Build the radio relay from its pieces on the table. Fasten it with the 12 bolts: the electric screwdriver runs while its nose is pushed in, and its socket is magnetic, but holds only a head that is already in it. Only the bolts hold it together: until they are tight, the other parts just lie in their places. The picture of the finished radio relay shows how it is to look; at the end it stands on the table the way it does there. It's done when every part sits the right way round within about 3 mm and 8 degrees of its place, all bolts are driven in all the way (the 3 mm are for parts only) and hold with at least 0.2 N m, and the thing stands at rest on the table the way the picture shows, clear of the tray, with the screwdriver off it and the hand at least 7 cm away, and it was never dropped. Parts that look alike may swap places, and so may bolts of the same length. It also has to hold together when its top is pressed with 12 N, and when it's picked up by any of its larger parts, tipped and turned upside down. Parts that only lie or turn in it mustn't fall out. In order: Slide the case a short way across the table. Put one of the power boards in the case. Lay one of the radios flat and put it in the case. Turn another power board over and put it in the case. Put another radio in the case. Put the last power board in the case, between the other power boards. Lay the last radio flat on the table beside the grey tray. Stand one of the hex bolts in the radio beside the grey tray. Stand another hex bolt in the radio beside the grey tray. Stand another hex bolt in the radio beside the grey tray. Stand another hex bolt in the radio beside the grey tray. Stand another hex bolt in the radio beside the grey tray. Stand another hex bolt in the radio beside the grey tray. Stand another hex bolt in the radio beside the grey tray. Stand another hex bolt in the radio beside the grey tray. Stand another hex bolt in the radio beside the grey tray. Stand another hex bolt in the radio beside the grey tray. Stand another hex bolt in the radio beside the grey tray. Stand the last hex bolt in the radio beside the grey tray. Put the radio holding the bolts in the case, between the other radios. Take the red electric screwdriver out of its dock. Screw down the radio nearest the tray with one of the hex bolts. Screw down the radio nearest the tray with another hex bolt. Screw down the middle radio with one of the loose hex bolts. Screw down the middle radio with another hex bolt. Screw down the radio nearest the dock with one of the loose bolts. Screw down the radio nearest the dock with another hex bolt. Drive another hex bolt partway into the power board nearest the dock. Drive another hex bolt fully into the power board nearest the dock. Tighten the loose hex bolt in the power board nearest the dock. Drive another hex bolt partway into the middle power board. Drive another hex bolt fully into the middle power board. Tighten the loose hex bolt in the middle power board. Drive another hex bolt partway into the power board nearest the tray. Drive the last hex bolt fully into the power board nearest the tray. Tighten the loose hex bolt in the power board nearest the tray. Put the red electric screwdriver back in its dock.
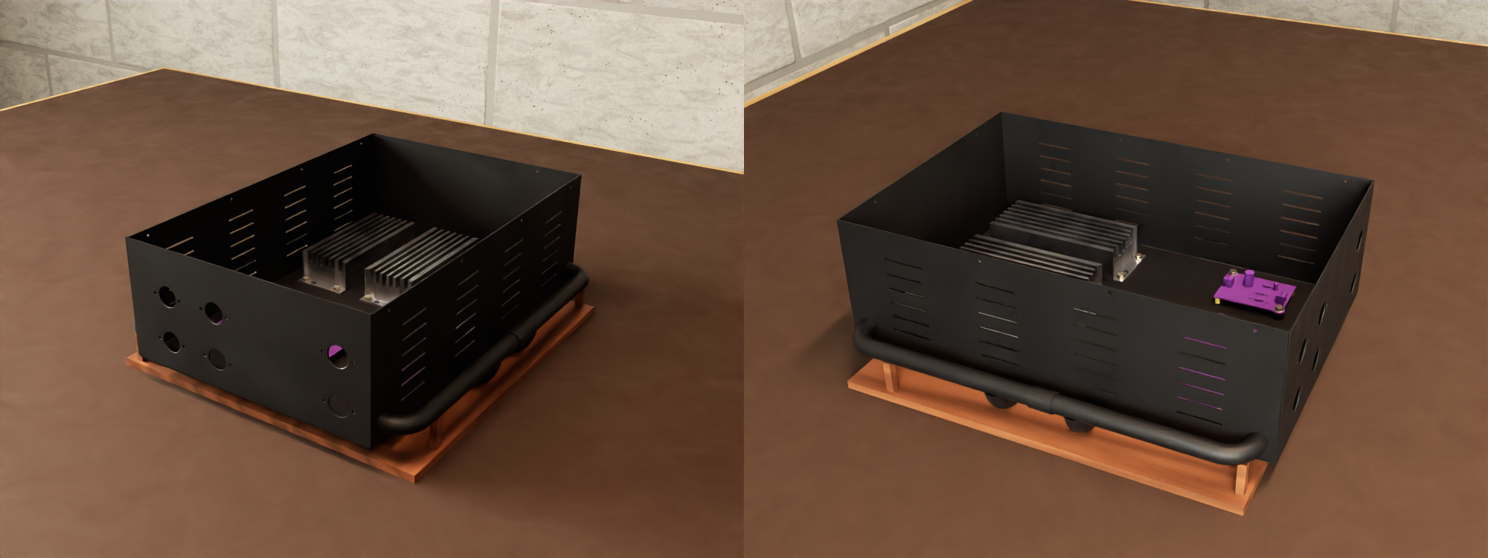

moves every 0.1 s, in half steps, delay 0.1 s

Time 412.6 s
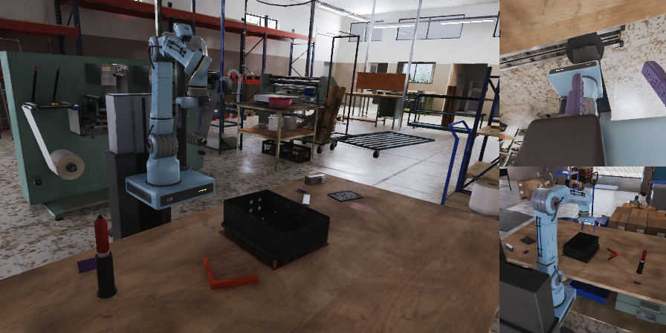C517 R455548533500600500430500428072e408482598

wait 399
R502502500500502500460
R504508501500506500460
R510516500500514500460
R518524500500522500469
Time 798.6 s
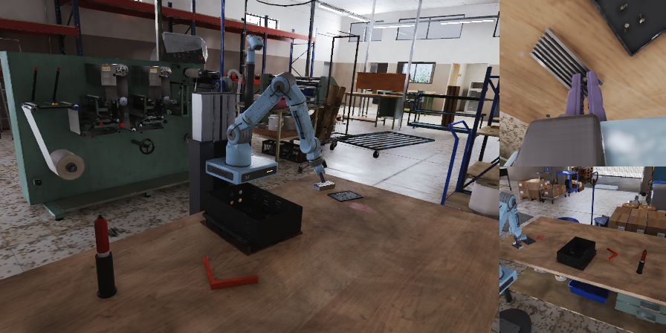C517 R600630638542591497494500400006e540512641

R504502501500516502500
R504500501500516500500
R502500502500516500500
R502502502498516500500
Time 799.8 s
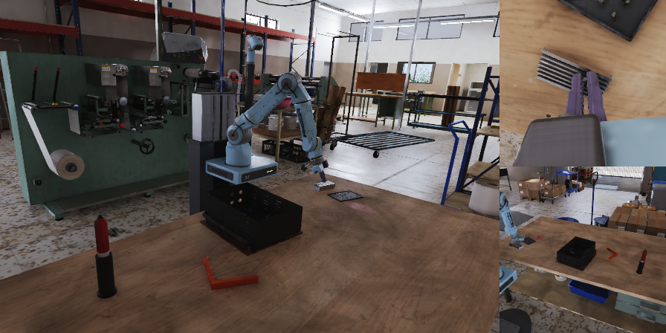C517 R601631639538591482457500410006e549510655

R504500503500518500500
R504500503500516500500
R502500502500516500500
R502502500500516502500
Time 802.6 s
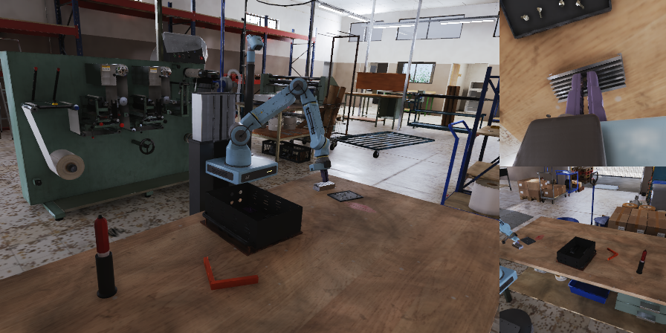C517 R604632641517591462409500458006e567520700

R502500500500518500500
R503502505500516500500
R502500502500516500500
R502500502500516500500
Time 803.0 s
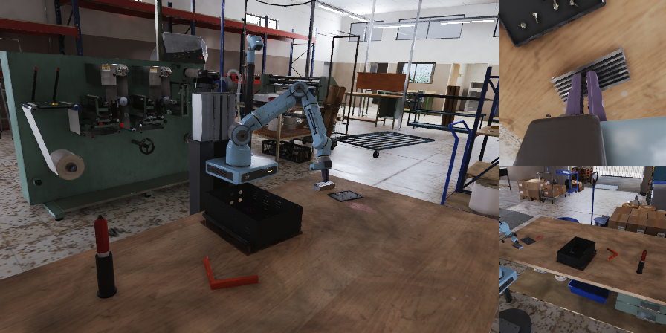C517 R605632642512591460405500470006e570525709

R502502502500516500500
R502502502500516500500
R502500502500518500500
R504500503500516500500
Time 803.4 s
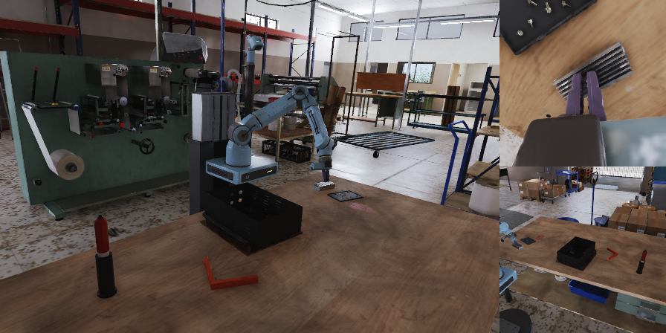C517 R605632642507591459402500483006e572530715

R504502503500516500500
R502502502500516500500
R502500502498518500500
R502500502500516500500
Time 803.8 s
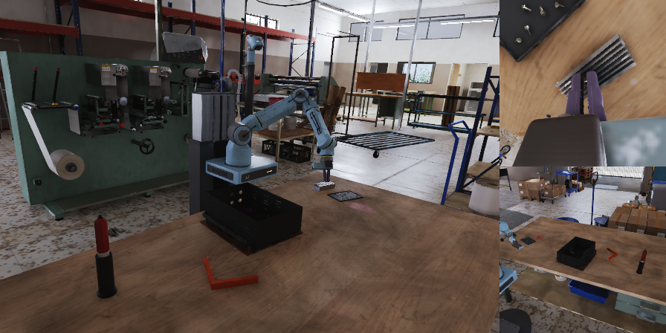C517 R606632643502591458400500495006e574535720

R504500503500516500500
R502500502500516500500
R501502504500516500500
R502502502500516500500
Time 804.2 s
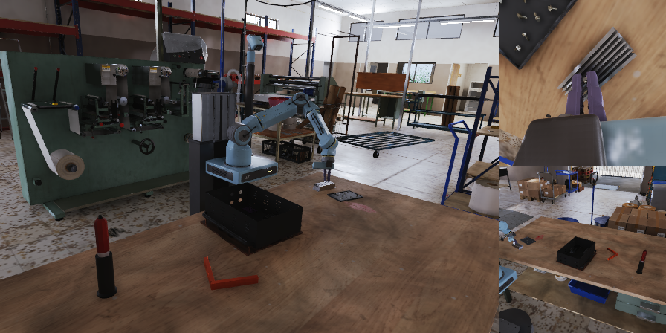C517 R606632643497591458400500508006e575540724

R502502502500518500500
R502500502500518500500
R504500503500516500500
R503502505500516500500
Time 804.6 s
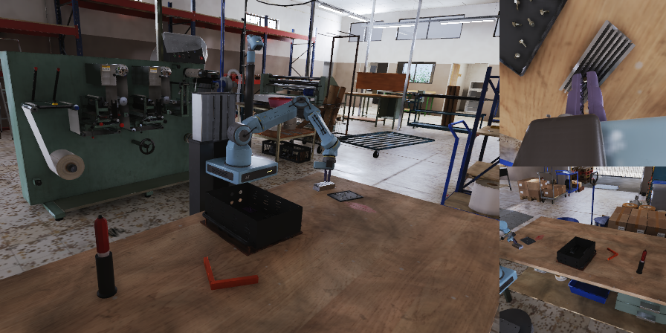C517 R606632644491591459402500521006e576545727

R502502502500516500500
R502500502500516500500
R502500502500516500500
R503502505500516500500
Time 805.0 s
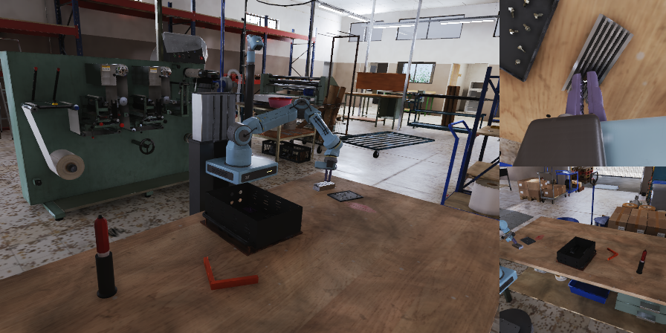C517 R607633645486591460406500533006e577549728

R503502505500516500500
R502500502500516500500
R502500502500516500500
R502500502500518500500
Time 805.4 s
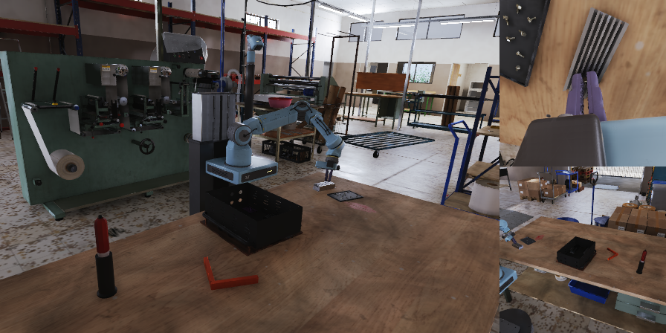C517 R607633646481591462410500544006e578552728

R501500504500518500500
R503502505500516500500
R503502505500516500500
R502502502500516500500
